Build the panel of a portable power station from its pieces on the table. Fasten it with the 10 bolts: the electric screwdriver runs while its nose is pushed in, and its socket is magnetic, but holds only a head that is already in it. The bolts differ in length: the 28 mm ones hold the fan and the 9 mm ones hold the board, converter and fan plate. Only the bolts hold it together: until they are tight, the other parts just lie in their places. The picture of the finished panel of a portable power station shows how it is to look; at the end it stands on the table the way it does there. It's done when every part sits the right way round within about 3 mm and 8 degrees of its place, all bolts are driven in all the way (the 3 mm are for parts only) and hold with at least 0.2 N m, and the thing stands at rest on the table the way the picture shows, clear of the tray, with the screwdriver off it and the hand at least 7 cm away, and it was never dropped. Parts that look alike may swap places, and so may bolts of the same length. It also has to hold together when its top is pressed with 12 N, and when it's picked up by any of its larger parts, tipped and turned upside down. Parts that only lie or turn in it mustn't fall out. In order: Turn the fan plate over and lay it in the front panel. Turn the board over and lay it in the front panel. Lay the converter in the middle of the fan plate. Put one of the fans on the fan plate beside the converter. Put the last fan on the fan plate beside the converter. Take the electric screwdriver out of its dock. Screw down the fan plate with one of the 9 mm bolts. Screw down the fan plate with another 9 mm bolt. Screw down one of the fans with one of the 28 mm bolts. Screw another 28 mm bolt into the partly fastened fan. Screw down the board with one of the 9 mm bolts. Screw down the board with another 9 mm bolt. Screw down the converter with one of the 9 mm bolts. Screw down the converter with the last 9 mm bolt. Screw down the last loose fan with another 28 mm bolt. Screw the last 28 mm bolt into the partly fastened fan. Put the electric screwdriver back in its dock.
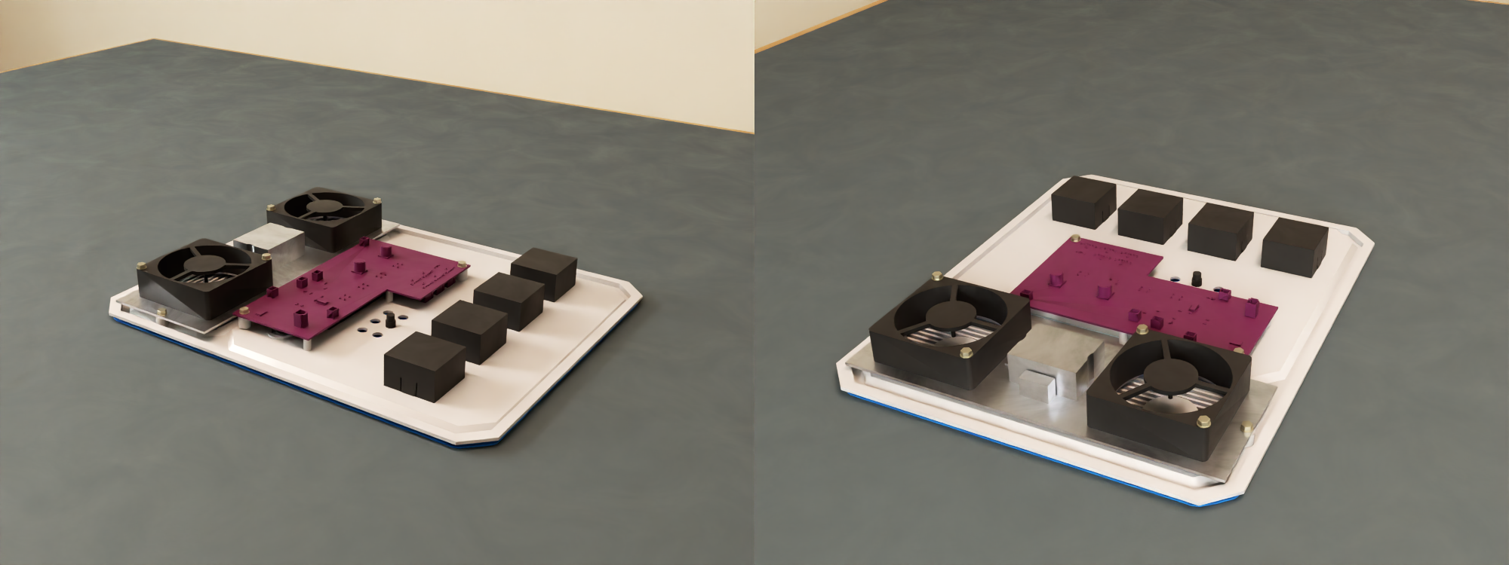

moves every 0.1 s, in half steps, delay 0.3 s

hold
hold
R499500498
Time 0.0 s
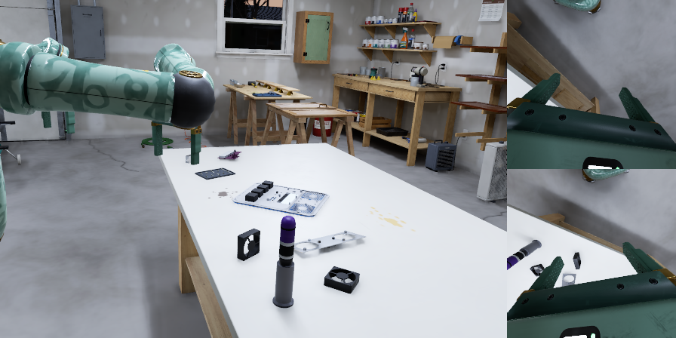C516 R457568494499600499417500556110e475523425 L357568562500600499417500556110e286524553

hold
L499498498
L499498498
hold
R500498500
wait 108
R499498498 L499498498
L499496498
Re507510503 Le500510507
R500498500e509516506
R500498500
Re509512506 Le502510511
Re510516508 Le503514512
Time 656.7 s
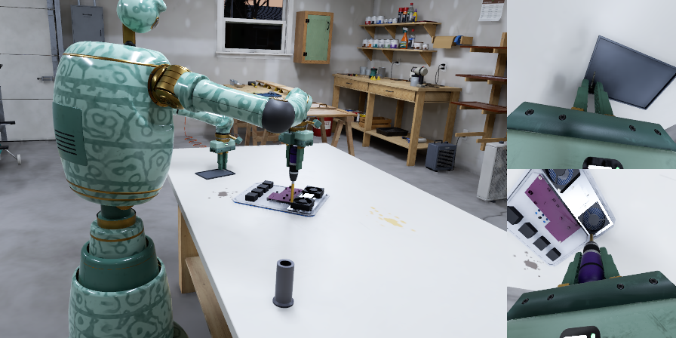C516 R538599593501600501571500430031e518544524 L469636707501600501430501428013e401560693

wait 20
L500502500
hold
hold
hold
hold
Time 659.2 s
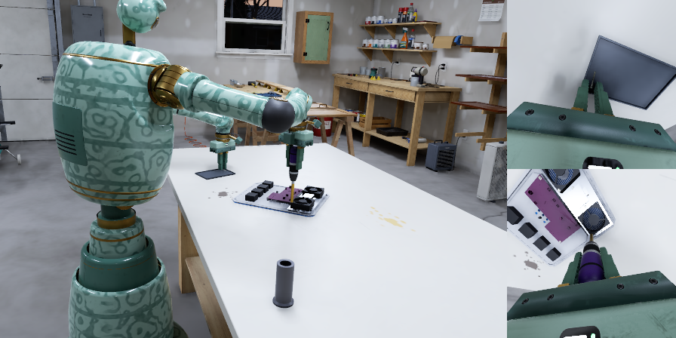C516 R538599593501600501571500430031e518544524 L469636707501600501430501428012e401560693

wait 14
L499502498498500501494
R499504498
R499502498
R499500498
R499498498
R499496498
R498492501 L498500497
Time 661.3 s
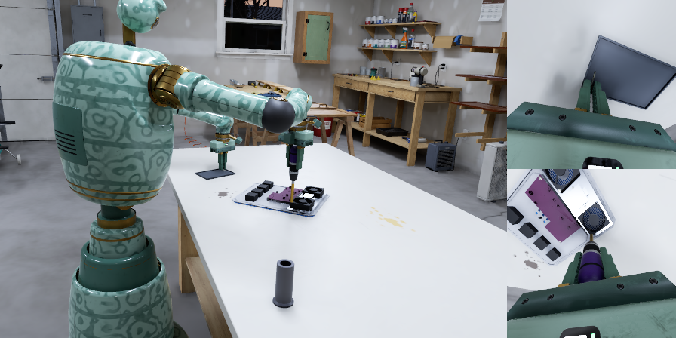C516 R538598593501600501571500430031e518544524 L469636707501600500430500428006e401560693

R498484501 L497498492
R497476499 L495498489
R499474498 L491496487
R499478498 L490498490
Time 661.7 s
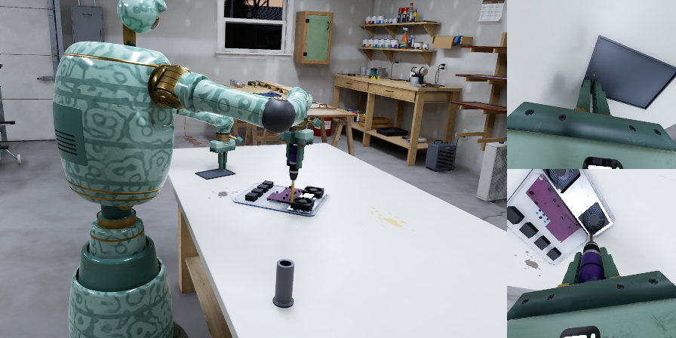C516 R538598593501600501571500430031e518544524 L469636707501600500430500428006e401560693

R500484500 L495500493
hold
L499500498
R499496498
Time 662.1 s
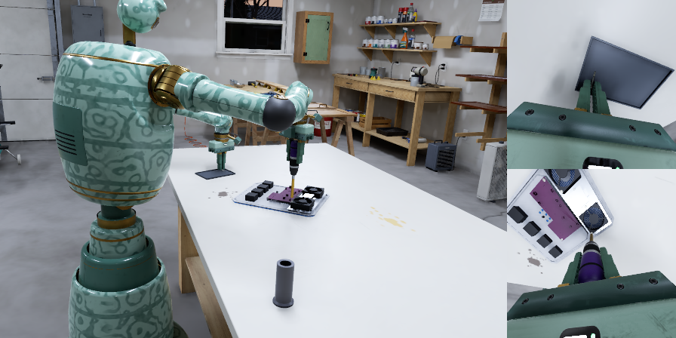C516 R538593593501600501571500430031e518543524 L467636704500600500430500428006e399560694

hold
hold
hold
hold
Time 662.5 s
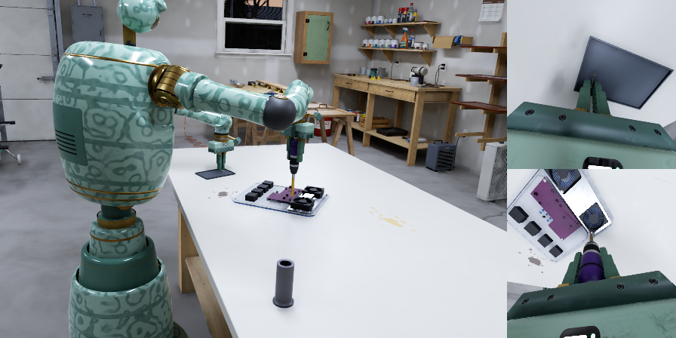C516 R538592593501600501571500430031e518542524 L467636704500600500430500428006e399560694

hold
hold
L499498498500500500508
hold
hold
L498500501
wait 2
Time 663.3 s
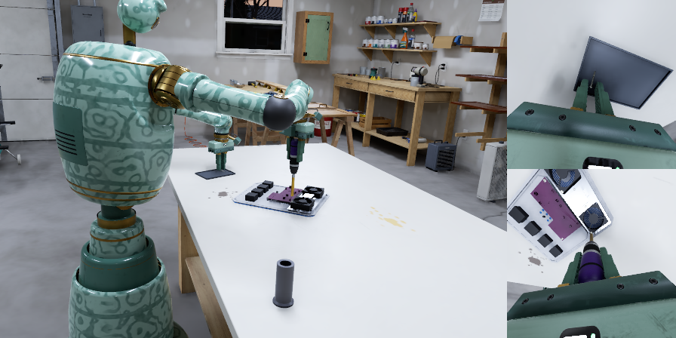C516 R538592593501600501571500430031e518542524 L467636704500600500430500428014e399560694

L499498498
L497492499500504500500
L497488499500508500497
L498486501499524498507
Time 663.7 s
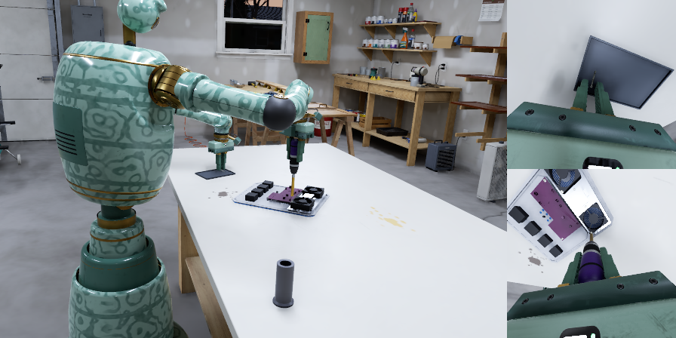C516 R538592593501600501571500430031e518542524 L467636704500600500430500428014e399560694

L500486500499542498500
L501490497500562500500
L501494497500576500500
L501496497500584500500
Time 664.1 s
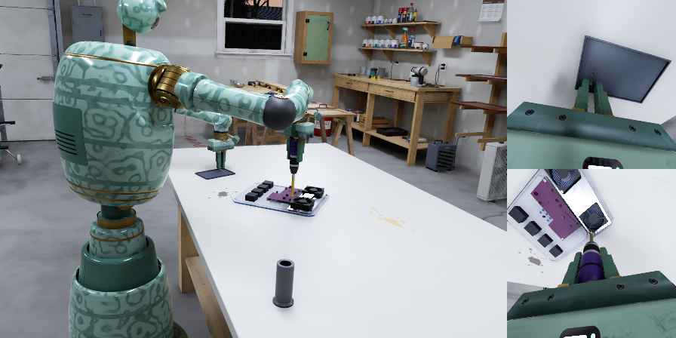C516 R538592593501600501571500430031e518542524 L467634704501600499421500438011e398559695

L501496497500586500500
L501498497500586500500
L501498497500584500500
L501498497500584500500
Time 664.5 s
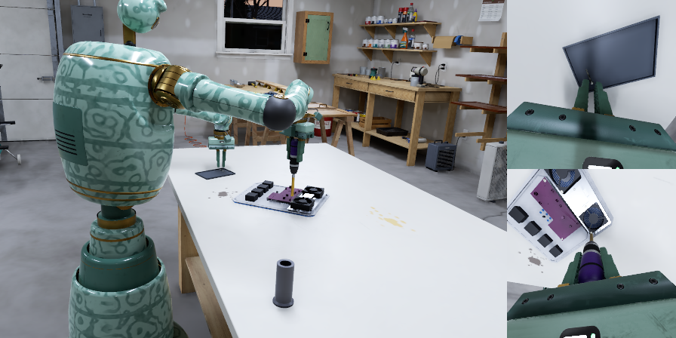C516 R538592593501600501571500430031e518542524 L467633704500600499400500491011e397559695

L501498497500586500500
L501496497500584500500
L501496497500584500500
L501498497500586500500
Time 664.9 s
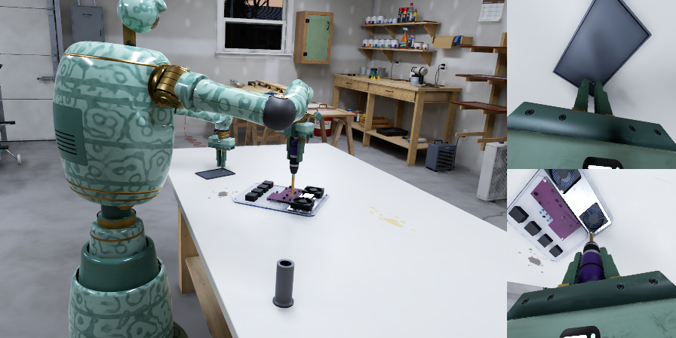C516 R538592593501600501571500430031e518542524 L468632703500600499411500545011e397561695

L501498497500586500500
L501496497500586500500
L502496499500586500500
L502498499500584500500
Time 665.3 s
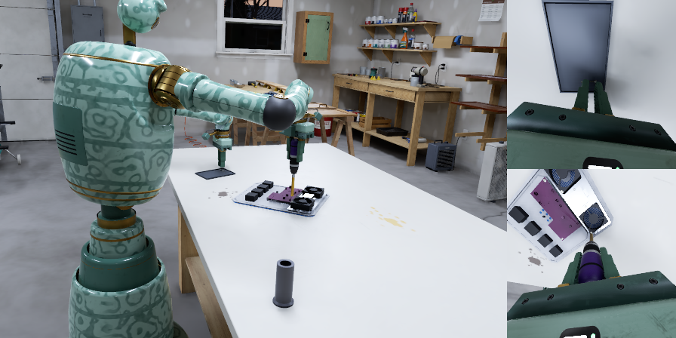C516 R538592593501600501571500430031e518542524 L468632703499600499455501589011e398562694

L501498497500584500500e501496502
L501498497502580499500
L499496498502572499500
L499496498500554500500
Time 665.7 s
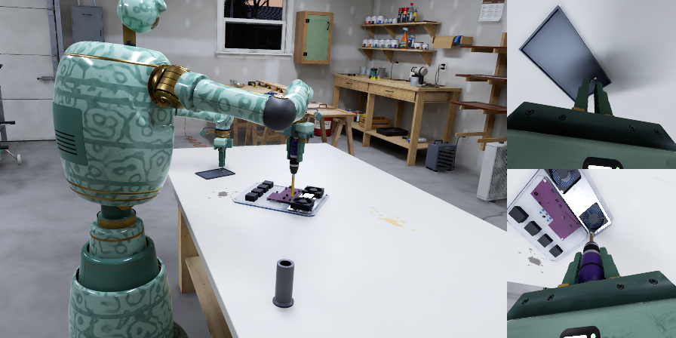C516 R538592593501600501571500430031e518542524 L468632702499600500525501597011e398563693

L499498498500536500500
hold
L500500500500504500500
hold
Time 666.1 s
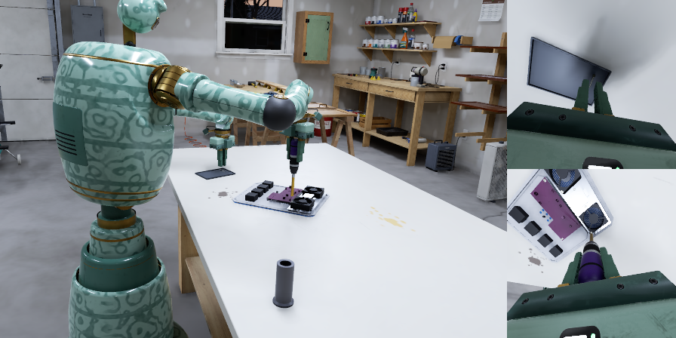C516 R538592593501600501571500430031e518542524 L468631702499600500565500576011e398562694

L499498498
hold
hold
hold
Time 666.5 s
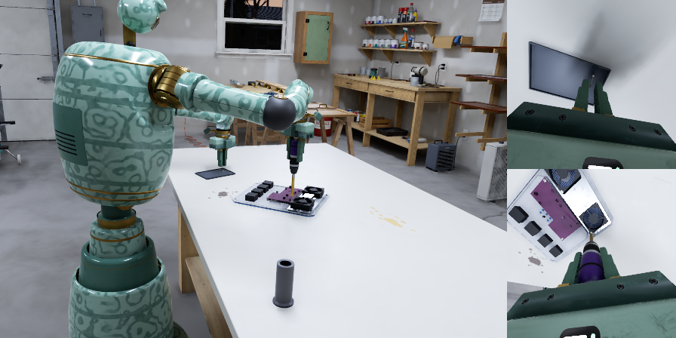C516 R538592593501600501571500430031e518542524 L469631702499600500570500571011e398563694

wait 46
L498504501
L498510501
L500516500500502500500
L501520502
L500518500
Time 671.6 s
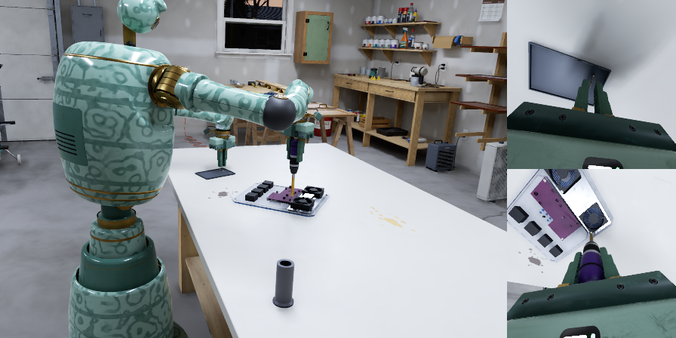C516 R538592593501600501571500430031e518542524 L468632702499600501570500571011e398563694

L500514500
L500510500
L499506498
L497502499
